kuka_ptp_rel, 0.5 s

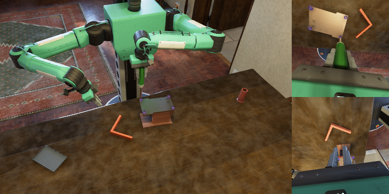R joints 69 81 -64 122 -72 78 -46, 455 -336 224, 4 42 -90, -100 9 0, 14. L joints 100 6 -80 104 102 -97 -85, 422 -94 312, -1 0 -100, -9 -100 0, 29. Torso joints 594. Camera 1303 -425 1096, -65 27 -71, 36 93 2

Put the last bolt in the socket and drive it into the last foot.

L: PTP_REL {A1 -0.50, A2 0.16, A3 -0.40, A4 0.32, A5 -0.56, A6 0.33, A7 0.01}
L: GRIP(1.1)
